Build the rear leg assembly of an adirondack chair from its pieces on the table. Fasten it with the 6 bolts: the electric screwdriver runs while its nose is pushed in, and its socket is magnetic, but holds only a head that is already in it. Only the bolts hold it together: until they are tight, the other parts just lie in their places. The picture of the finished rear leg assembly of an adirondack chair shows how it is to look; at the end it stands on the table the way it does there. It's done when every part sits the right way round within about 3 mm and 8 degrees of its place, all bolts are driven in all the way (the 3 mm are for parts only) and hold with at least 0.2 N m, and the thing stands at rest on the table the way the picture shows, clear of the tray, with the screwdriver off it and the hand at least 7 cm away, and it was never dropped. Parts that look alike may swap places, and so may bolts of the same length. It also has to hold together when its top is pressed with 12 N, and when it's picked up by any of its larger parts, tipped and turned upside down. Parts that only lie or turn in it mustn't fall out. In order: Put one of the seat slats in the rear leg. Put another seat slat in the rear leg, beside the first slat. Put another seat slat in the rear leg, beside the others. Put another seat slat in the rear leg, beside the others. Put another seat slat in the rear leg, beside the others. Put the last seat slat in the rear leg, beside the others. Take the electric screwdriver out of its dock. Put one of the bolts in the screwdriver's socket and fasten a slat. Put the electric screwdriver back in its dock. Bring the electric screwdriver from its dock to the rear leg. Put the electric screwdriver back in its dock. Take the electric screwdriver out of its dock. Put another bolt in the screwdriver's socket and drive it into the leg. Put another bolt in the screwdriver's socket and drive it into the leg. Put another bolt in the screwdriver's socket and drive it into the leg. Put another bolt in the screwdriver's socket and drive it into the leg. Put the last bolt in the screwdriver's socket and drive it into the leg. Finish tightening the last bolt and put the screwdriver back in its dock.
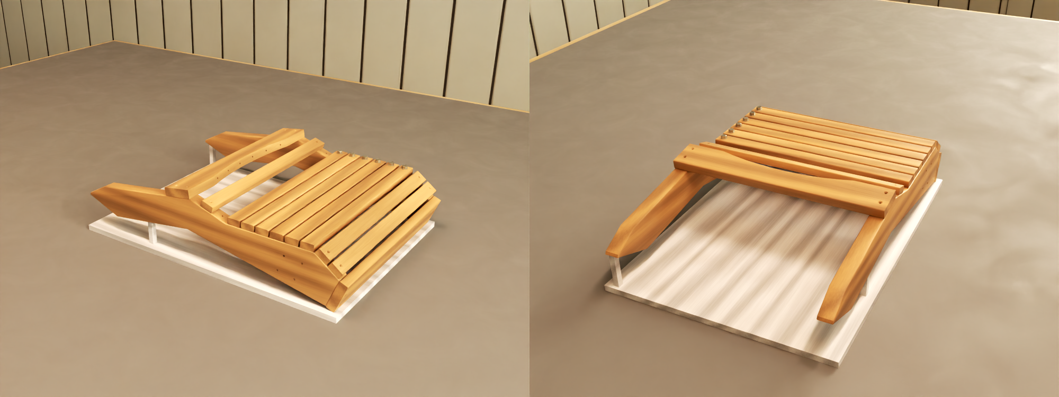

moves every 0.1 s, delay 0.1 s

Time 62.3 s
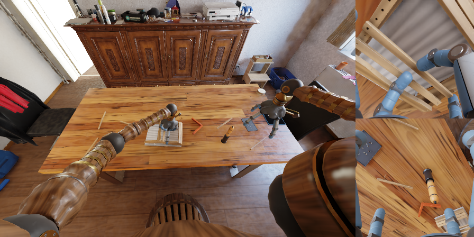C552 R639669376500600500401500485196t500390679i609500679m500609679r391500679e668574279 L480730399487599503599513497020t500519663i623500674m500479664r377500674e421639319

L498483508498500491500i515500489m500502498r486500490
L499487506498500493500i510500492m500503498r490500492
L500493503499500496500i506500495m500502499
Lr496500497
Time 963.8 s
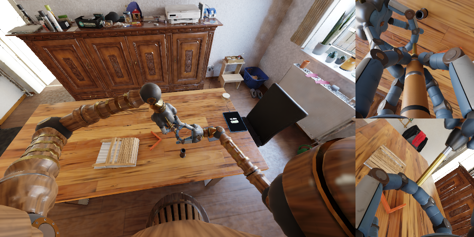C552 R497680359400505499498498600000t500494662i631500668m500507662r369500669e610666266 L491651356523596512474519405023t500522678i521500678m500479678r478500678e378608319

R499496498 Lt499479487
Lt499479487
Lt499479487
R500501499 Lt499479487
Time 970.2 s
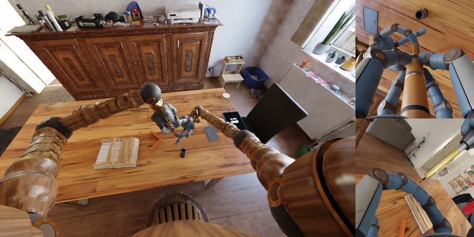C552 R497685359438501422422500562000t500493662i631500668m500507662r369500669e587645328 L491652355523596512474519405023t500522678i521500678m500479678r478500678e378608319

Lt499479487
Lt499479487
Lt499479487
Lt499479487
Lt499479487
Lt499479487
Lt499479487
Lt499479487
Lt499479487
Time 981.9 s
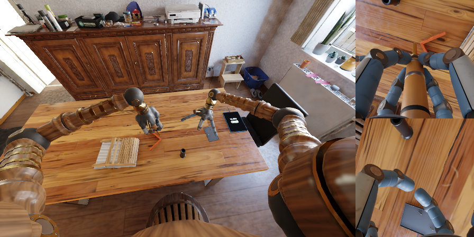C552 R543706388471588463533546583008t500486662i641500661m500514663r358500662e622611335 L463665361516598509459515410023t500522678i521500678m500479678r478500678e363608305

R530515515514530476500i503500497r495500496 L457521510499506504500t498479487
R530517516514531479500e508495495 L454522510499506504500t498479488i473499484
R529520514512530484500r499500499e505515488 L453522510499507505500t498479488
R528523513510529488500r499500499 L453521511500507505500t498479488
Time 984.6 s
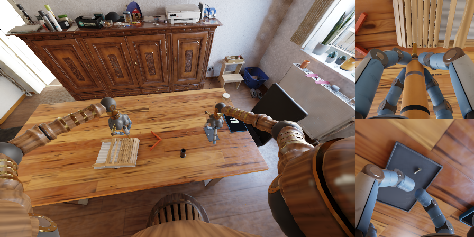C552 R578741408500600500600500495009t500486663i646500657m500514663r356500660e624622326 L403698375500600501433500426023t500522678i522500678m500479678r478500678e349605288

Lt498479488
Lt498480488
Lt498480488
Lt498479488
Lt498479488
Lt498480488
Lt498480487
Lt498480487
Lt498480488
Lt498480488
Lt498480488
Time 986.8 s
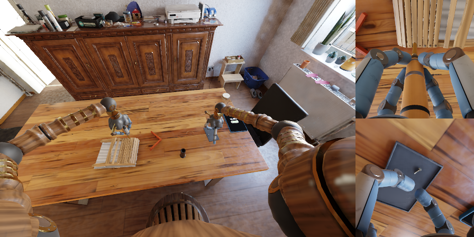C552 R578741408500600500600500495009t500486663i646500657m500514663r356500660e624622326 L403698375500600501433500426023t500522678i522500678m500479678r478500678e349605288

Lt498480488
Lt498480488
Lt498480488
Lt498480488i473500483
Lt498480488r530500481
Lt498480488
Lt498480488
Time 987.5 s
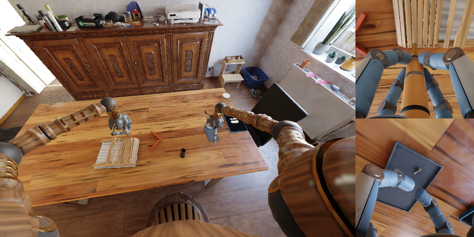C552 R578741408500600500600500495009t500486663i646500657m500514663r356500660e624622326 L403698375500600501433500426023t500522678i522500678m500479678r478500678e349605288

Lt498480488
Lt498480488
Lt498480488
Lt498480488
Lt498480488i473499483
Lt499480488
Lt499480488
Lt499480488
Lt499480488
Lt499480488
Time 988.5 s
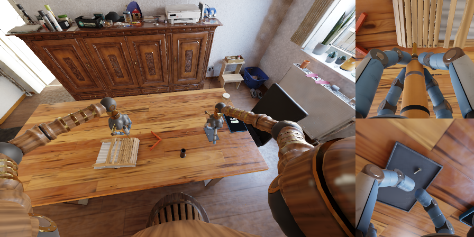C552 R578741408500600500600500495009t500486663i646500657m500514663r356500660e624622326 L403698375500600501433500426023t500522678i522500678m500479678r478500678e349605288

Lt499480488m499530481
Lt499480488
Lt499480488
Lt499480488
Lt499480488
Lt499480488
Lt499480488
Lt499480488
Lt499480488
Lt499480488
Lt499480488
Lt499480488
Lt499480488
Lt499480488
Lt499480488
Lt499480488
Lt499480488
Lt499480488
Lt499480488
Lt499480488
Lt499480489
Lt499480489
Lt499480488
Lt499480488
Lt499480488
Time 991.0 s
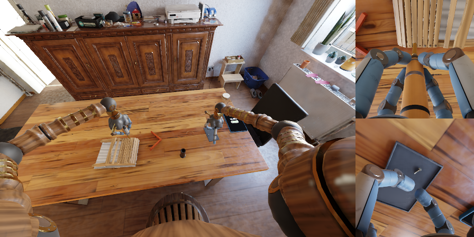C552 R578741408500600500600500495009t500486663i646500657m500514663r356500660e624622326 L403698375500600501433500426023t500522678i522500678m500479678r478500678e349605288

Lt499480488
Lt499480488
Lt499480488
Lt499480488
Lt499480488r529501481
Lt499480488
Lt499480488
Lt499480488
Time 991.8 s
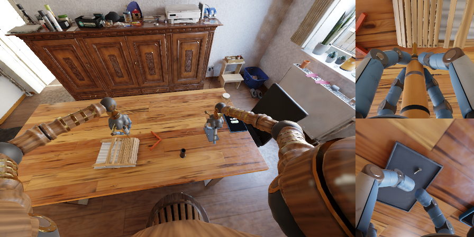C552 R578741408500600500600500495009t500486663i646500657m500514663r356500660e624622326 L403698375500600501433500426023t500522678i522500678m500479678r478500678e349605288

Lt499480488
Lt499480488
Lt499480488
L498499501t499480488
L495499503t499480488
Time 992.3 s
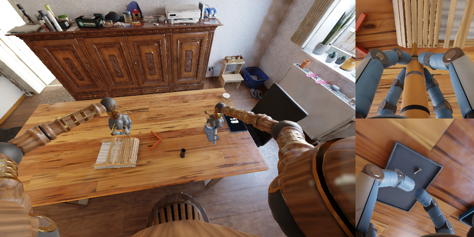C552 R578741408500600500600500495009t500486663i646500657m500514663r356500660e624622326 L403699375500600501433500426023t500522678i522500678m500479678r478500678e349605288

L493499505t499480488
L492499505t499480488
L494500504t499480488
L496502502t499480488
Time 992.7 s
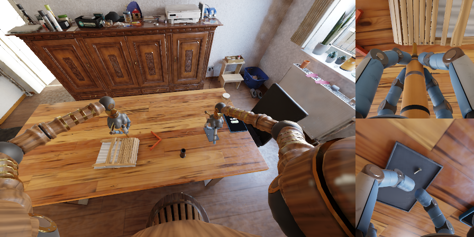C552 R578741408500600500600500495009t500486663i646500657m500514663r356500660e624622326 L400699378500600501433500426023t500522678i522500678m500479678r478500678e350605289

L498502500t499480488
L500502499t499480488r529500481
L501501499t499480488e503499505
L501501499t499480488
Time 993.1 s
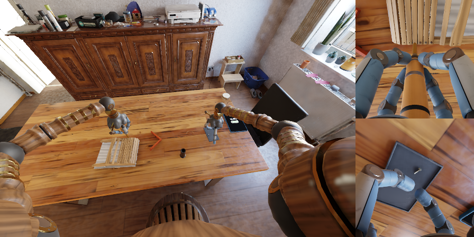C552 R579741408500600500600500495009t500486663i646500657m500514663r356500660e624622326 L399701378500600501433500426023t500522678i522500678m500479678r478500678e350606289

L500501500t499480488
Lt499480488
Lt499480488
Lt499480488
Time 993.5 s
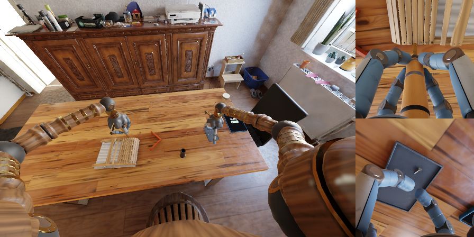C552 R578741408500600500600500495009t500486663i646500657m500514663r356500660e624623326 L399702379500600501433500426023t500522678i522500678m500479678r478500678e350606289

Lt499480488
Lt499480488
L500500499t499480488
Lt499480488
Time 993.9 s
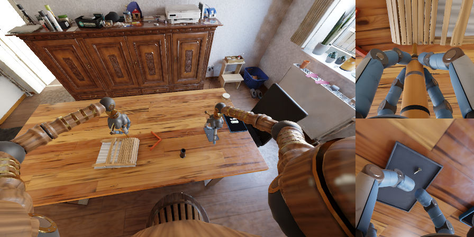C552 R578741408500600500600500495009t500486663i646500657m500514663r356500660e624623326 L399702379500600501433500426023t500522678i522500678m500479678r478500678e350606289

L500499499t499480488
L500498499t499480488
L500497499t499480488i472500482
L499497499t499480488
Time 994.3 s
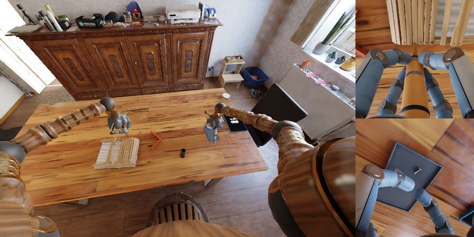C552 R578741408500600500600500495009t500486663i646500657m500514663r356500660e624623326 L400701379500600501433500426023t500522678i522500678m500479678r478500678e350606289

Lt499480488
L500499498t499480488
Lt499480488
L500500499t499480488
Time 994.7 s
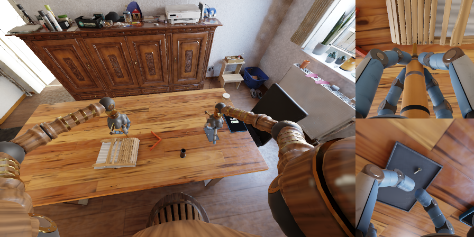C552 R579741408500600500600500495009t500486663i646500657m500514663r356500660e624622326 L399701379500600501433500426023t500522678i521500678m500479678r478500678e350606289

Lt499480488
Lt499480488
Lt499480488
Lt498480488
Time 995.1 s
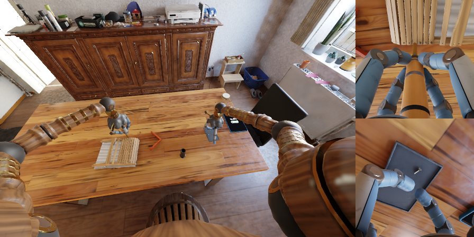C552 R578741408500600500600500495009t500486663i646500657m500514663r356500660e624622326 L399702379500600501433500426023t500522678i521500678m500479678r478500678e350606289

Lt498480488
Lt498480488
Lt498480488
L501499499t498480488
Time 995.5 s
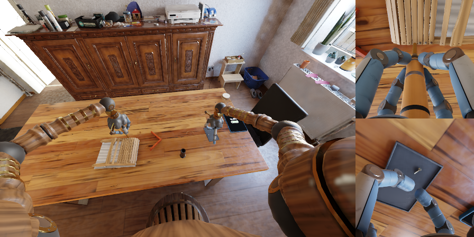C552 R578741408500600500600500495009t500486663i646500657m500514663r356500660e624623326 L399702379500600501433500426023t500522678i521500678m500479678r478500678e350606289

Lt498480488
Lt498480488
L500499500t498480488
Lt498480488
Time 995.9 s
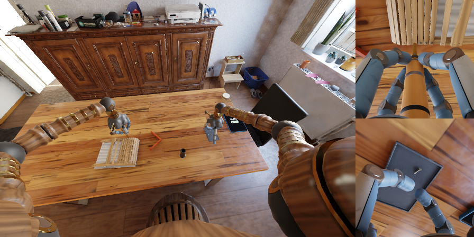C552 R578741408500600500600500495009t500486663i646500657m500514663r356500660e624623326 L399702379500600501433500426023t500522678i521500678m500479678r478500678e350606289

Lt498480488
Lt498480488
Lt498480488
Lt498480488
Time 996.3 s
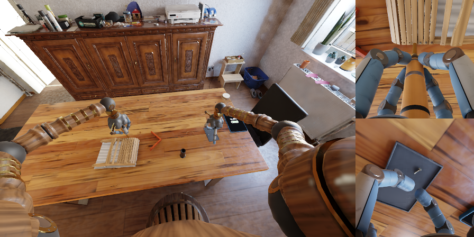C552 R578741408500600500600500495009t500486663i646500657m500514663r356500660e624623326 L399702379500600500433500426023t500522678i522500678m500479678r478500678e351606289

Lt498480488
Lt498480488
L501499498t498480488
L501501498t498480488
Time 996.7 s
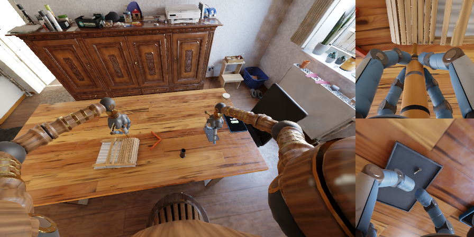C552 R578741408500600500600500495009t500486663i646500657m500514663r356500660e624623326 L399702379500600501433500426023t500522678i521500678m500479678r478500678e351606289

L501501498t498480488
L500501499t498480488
L500501499t498480488
Lt498480488
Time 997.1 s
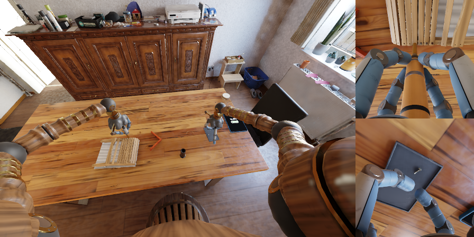C552 R578741408500600500600500495009t500486663i646500657m500514663r356500660e624623326 L400703379500600501433500426023t500522678i521500678m500479678r478500678e351607289

Lt498480488
Lt498480488
Lt498480488
Lt498480488
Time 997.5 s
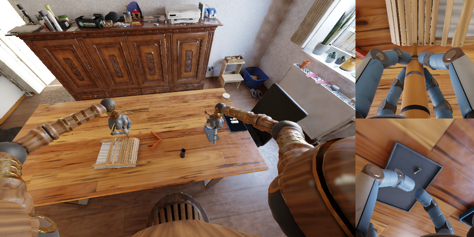C552 R578741408500600500600500495009t500486663i646500657m500514663r356500660e624623326 L400703379500600501433500426023t500522678i521500678m500479678r478500678e351607289

Lt498480488
Lt498480488
Lt498480488
Lt498480488
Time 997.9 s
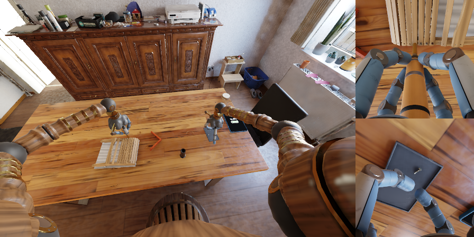C552 R578741408500600500600500495009t500486663i646500657m500514663r356500660e624623326 L400703379500600501433500426023t500522678i521500678m500479678r478500678e351607289

Lt498480488
Lt498480488
Lt498480488
Lt498480488
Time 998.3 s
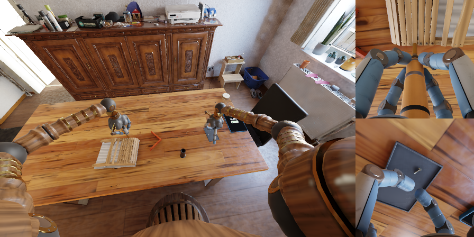C552 R578741408500600500600500495009t500486663i646500657m500514663r356500660e624623326 L400703379500600501433500426023t500522678i521500678m500479678r478500678e351607289

Lt498480488
Lt498480488
Lt498480488
Lt498480488
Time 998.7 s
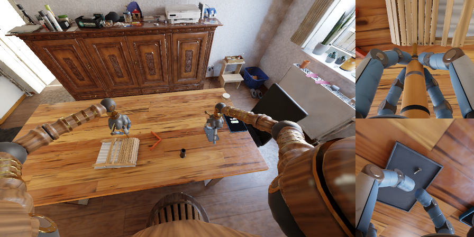C552 R578741408500600500600500495009t500486663i646500657m500514663r356500660e624623326 L400703379500600501433500426023t500522678i521500678m500479678r478500678e351607289

Lt498480488
Lt498480488
Lt498480488
Lt498480488
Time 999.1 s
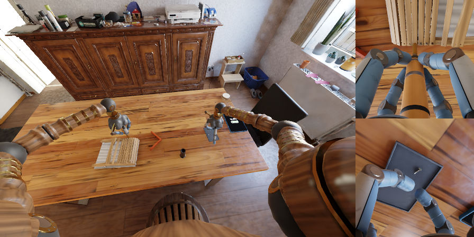C552 R578741408500600500600500495009t500486663i646500657m500514663r356500660e624623326 L400703379500600501433500426023t500522678i521500678m500479678r478500678e351607289

Lt498480488
Lt498480488
Lt498480488
L499499499t498480488
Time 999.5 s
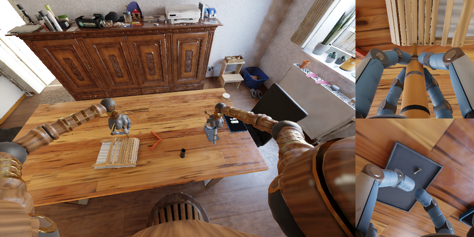C552 R578741408500600500600500495009t500486663i646500657m500514663r356500660e624623326 L400703379500600501433500426023t500522678i521500678m500479678r478500678e351607289

Lt498480488
L498499499t498480488
Lt498480488
L499500498t498480488
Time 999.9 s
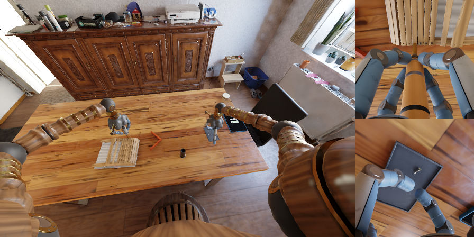C552 R578741408500600500600500495009t500486663i646500657m500514663r356500660e624623326 L399704379500600501433500426023t500522678i522500678m500479678r478500678e351607289

Lt498480488
Lt498480488
L501499499t498480488
L502499499t498480488
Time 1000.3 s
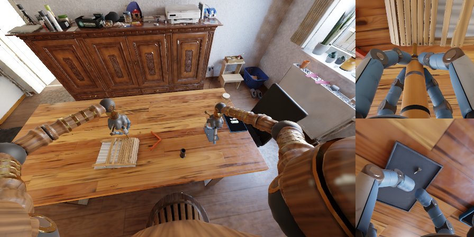C552 R578741408500600500600500495009t500486663i646500657m500514663r356500660e624623326 L399704379500600501433501426023t500522678i521500678m500479678r478500678e351607289

Lt498480488
L501499499t498480488
Lt498480488
Lt498480488
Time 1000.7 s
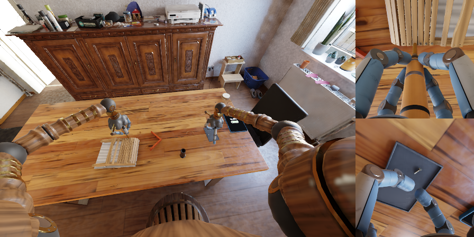C552 R578741408500600500600500495009t500486663i646500657m500514663r356500660e624623326 L399704379500600501433500426023t500522678i521500678m500479678r478500678e351607289

Lt498480488
Lt498480488
Lt498480488
Lt498480488
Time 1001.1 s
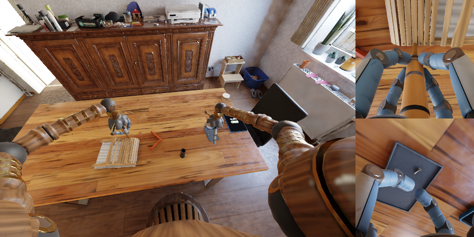C552 R578741408500600500600500495009t500486663i646500657m500514663r356500660e624623326 L399704379500600501433500426023t500522678i521500678m500479678r478500678e351607289

Lt498480488
Lt498480488
Lt498480488
Lt498480488m500529481
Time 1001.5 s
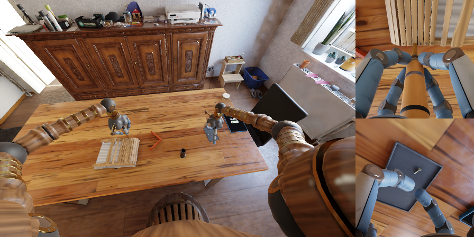C552 R578741408500600500600500495009t500486663i646500657m500514663r356500660e624623326 L399704379500600501433500426023t500522678i521500678m500479678r478500678e351607289

Lt498480488
Lt498480488
Lt498480488
Lt498480488
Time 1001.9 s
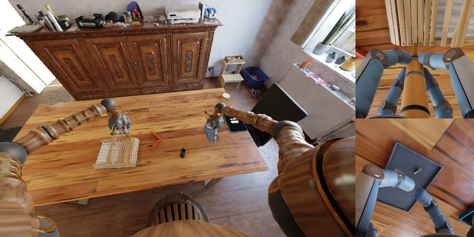C552 R578741408500600500600500495009t500486663i646500657m500514663r356500660e624623326 L399704379500600501433500426023t500522678i521500678m500479678r478500678e351607289

Lt498480488
Lt498480488
Lt498480488
Lt498480488
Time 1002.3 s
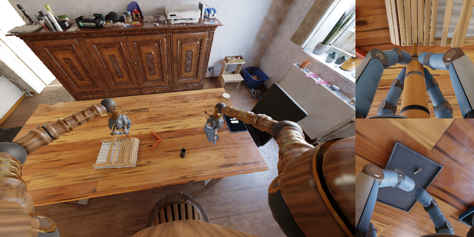C552 R578741408500600500600500495009t500486663i646500657m500514663r356500660e624623326 L399704379500600501433500426023t500522678i521500678m500479678r478500678e351607289

Lt498480488
Lt498480488
Lt498480488
Lt498480488
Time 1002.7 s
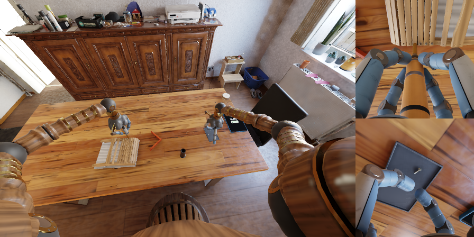C552 R578741408500600500600500495009t500486663i646500657m500514663r356500660e624623326 L399704379500600501433500426023t500522678i521500678m500479678r478500678e351607289

Lt498480488
Lt498480488
Lt498480488
Lt498480488
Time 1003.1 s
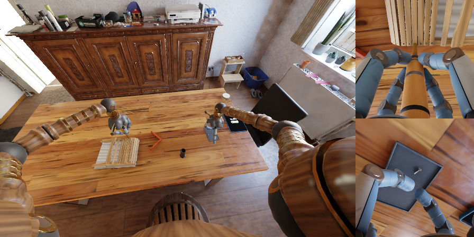C552 R578741408500600500600500495009t500486663i646500657m500514663r356500660e624623326 L399704379500600501433500426023t500522678i521500678m500479678r478500678e351607289

Lt498480488
Lt498480488
Lt498480488
Lt498480488
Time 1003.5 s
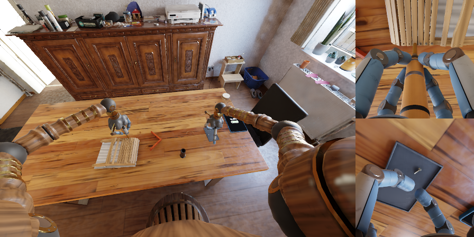C552 R578741408500600500600500495009t500486663i646500657m500514663r356500660e624623326 L399704379500600501433500426023t500522678i521500678m500479678r478500678e351607289

Lt498480488
Lt498480488
Lt498480488
Lt498480488
